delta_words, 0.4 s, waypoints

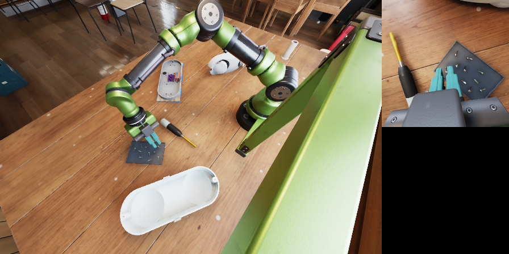R -140 469 183, 26 93 -27, -72 0 -69, 10. Camera 527, 0 88 47, 100 0 0

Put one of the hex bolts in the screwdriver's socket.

R down 4 tipaway 0 open 1
